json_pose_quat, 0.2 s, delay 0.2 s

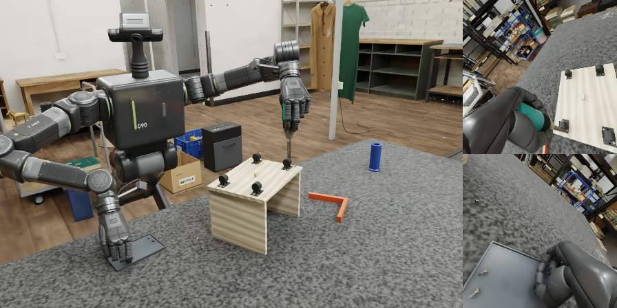R 501 -284 -1, 6 0 -100, 99 -14 6, 0, tips 18 39 106, 20 52 108, 6 43 70, -10 40 62, -21 40 56. L 604 213 300, -1 1 -100, -87 50 1, 28, tips 20 -20 124, 24 -62 125, 5 -63 125, -10 -44 56, -22 -42 51. Base. Camera 1336 -492 600, -77 53 -35, 57 82 -4
{"right": {"position": [0.501, -0.284, -0.001], "rotation": [0.021, 0.756, 0.654, 0.022], "gripper": 0.000, "thumb": [0.018, 0.039, 0.106], "index": [0.020, 0.052, 0.108], "middle": [0.006, 0.043, 0.070], "ring": [-0.010, 0.040, 0.062], "little": [-0.021, 0.040, 0.056]}, "left": {"position": [0.604, 0.213, 0.300], "rotation": [0.002, 0.501, -0.865, -0.006], "gripper": 0.028, "thumb": [0.020, -0.020, 0.124], "index": [0.024, -0.062, 0.125], "middle": [0.005, -0.063, 0.125], "ring": [-0.010, -0.044, 0.056], "little": [-0.022, -0.042, 0.051]}, "base": [0.000, 0.000, 0.000]}

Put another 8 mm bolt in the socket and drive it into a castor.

{"right": {"position": [0.502, -0.285, -0.002], "rotation": [0.021, 0.756, 0.654, 0.021], "thumb": [0.018, 0.042, 0.105], "index": [0.019, 0.048, 0.107], "middle": [0.006, 0.044, 0.066], "ring": [-0.010, 0.041, 0.059], "little": [-0.021, 0.041, 0.054]}, "left": {"position": [0.604, 0.213, 0.295], "rotation": [0.000, 0.500, -0.866, -0.007], "gripper": 0.013, "thumb": [0.010, -0.047, 0.117], "index": [0.022, -0.051, 0.122], "middle": [0.006, -0.053, 0.120], "ring": [-0.010, -0.043, 0.056], "little": [-0.021, -0.041, 0.051]}}
